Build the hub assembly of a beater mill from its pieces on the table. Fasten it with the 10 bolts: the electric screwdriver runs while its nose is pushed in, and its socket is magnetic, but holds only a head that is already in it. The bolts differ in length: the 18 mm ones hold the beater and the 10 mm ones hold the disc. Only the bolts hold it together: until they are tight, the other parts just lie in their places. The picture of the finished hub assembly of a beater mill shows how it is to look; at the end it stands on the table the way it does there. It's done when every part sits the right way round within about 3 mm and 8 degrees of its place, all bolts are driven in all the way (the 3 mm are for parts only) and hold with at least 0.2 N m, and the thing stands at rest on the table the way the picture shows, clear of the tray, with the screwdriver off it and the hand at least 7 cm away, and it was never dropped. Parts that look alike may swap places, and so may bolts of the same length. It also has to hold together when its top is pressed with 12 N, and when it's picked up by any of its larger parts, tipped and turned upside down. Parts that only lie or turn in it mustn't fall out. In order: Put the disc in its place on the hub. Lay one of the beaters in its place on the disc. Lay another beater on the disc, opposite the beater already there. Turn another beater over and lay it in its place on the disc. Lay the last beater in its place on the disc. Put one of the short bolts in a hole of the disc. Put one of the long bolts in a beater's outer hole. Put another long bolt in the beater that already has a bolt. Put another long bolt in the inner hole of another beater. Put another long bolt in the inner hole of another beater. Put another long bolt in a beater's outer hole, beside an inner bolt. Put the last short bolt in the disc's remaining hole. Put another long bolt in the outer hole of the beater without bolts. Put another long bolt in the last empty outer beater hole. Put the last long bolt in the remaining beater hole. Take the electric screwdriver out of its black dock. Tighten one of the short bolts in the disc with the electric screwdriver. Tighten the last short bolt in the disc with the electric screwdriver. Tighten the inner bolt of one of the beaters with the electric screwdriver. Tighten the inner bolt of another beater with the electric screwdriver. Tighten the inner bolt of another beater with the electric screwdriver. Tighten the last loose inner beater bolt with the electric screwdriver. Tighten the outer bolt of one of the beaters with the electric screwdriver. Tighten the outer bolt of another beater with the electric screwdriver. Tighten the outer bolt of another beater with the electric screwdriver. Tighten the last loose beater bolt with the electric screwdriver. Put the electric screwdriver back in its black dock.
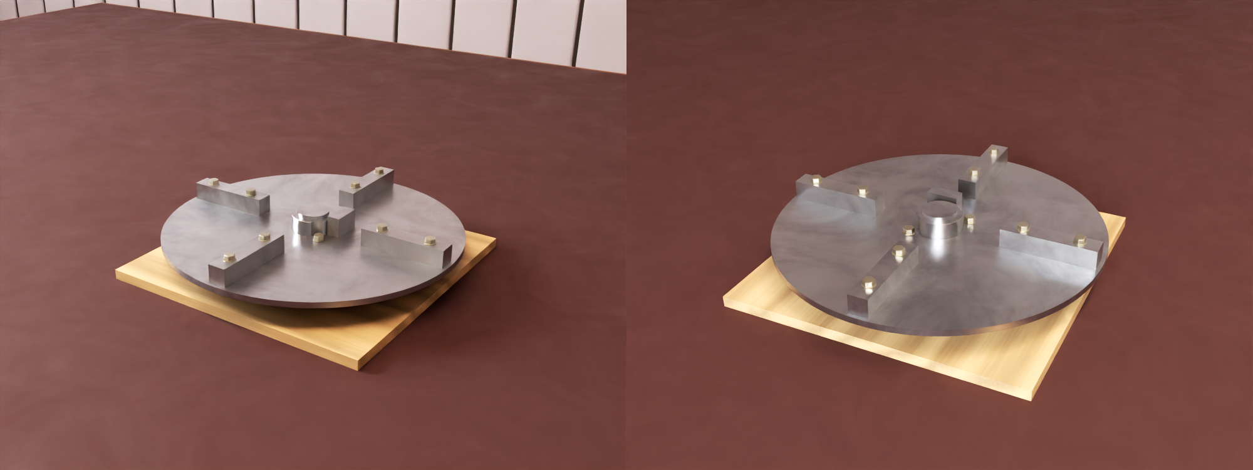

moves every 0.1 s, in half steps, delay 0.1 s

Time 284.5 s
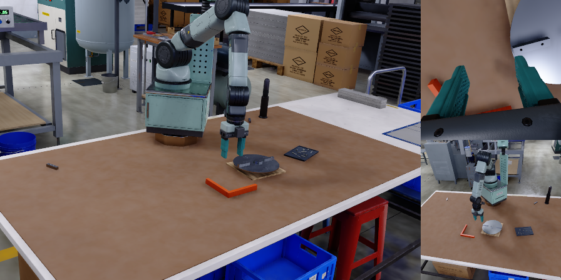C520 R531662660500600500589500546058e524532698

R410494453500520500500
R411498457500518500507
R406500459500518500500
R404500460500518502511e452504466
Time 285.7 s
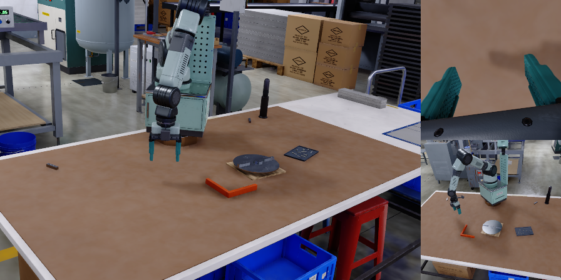C520 R469661638500600501600500506080e488532677

R400500488498516502500
R396498491500518500500
R399500496500518500500
R396500497500518502500e447514489
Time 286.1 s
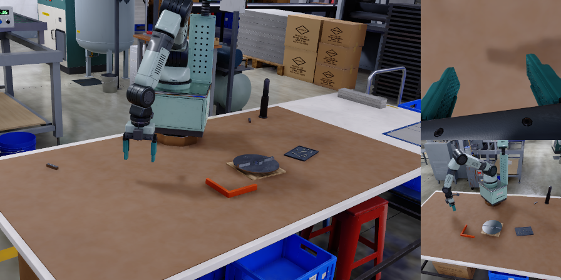C520 R448661635500600500600500493084e474534673

R400500500500516500500
R401500504500516500500
R396498510500518500500
R400500508500518500500
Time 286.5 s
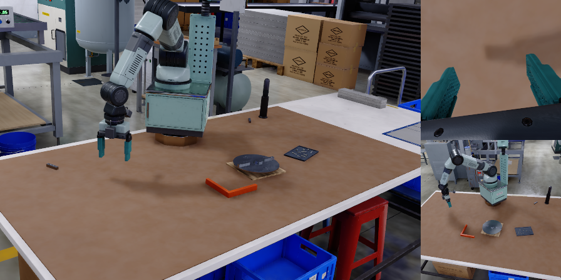C520 R426661636500600500598500480084e462537671

R398502512500516502500e445522497
R399500514500516502500
R401500517500516500500
R398504520500518500500
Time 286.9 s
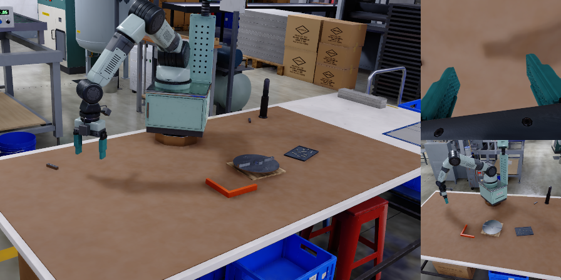C520 R404661638499600501595501468084e449541671

R401510523498518500500
R405516524498516500500e442536505
R411524525500516500500
R420532525500514502500
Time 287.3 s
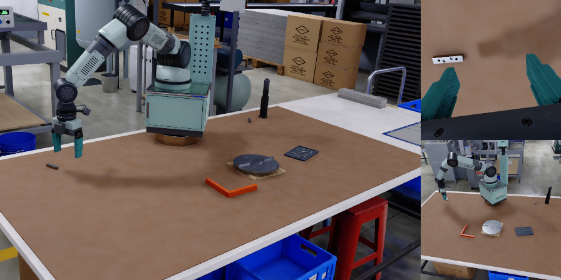C520 R383664643500600500590500456084e436548672

R437534520500510502500
R454534515500508500500
R476528507
R491520502
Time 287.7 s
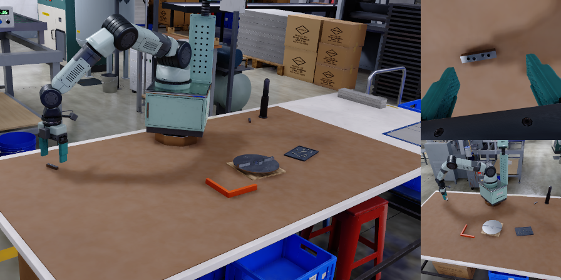C520 R371671647500600501586500449084e426557673

R498510500500500502500
hold
hold
hold
hold
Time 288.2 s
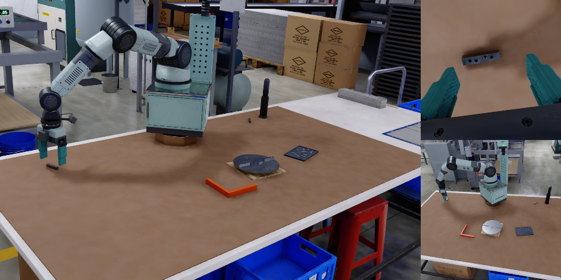C520 R370673647499600500586501449084e425559673

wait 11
R500502502502500498500
R498504502507500497489
R497510504512500492500
R495514505516500489480
R492518511523500486500
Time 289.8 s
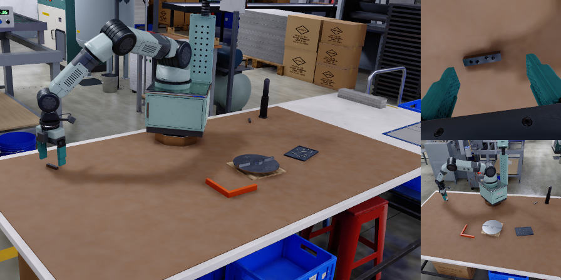C520 R370674648502600505586501450078e424562672

R492520511526500485500
R494520509523500486500
R497518505521500488500
R500514502516500491500
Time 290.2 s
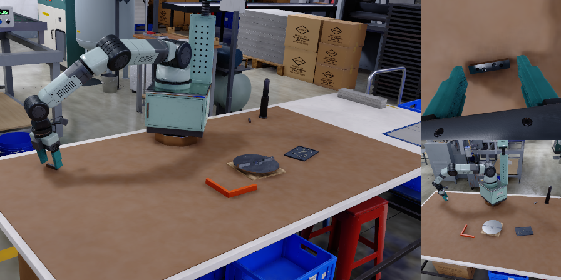C520 R368678650512597522586501450064e420577672

R502510502509500494500
hold
hold
R500500498500500500500
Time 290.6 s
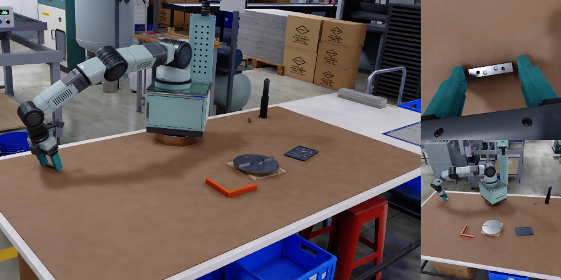C520 R368680650517594530586501450064e417585673

hold
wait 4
R500500500500500500460
R500500500500500500460
R500500500500500500460
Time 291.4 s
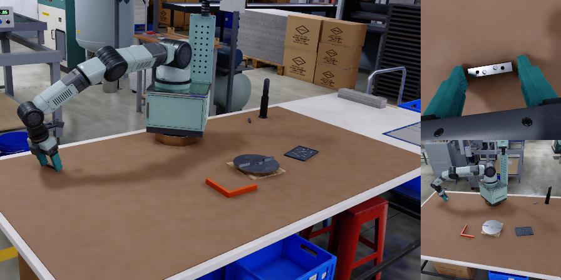C520 R368680650517594530586501450064e417586673

hold
R500500500500500500490
R500500500500500500490
R500500500500500500490
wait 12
R500498500495500503500
R498498500491500506500
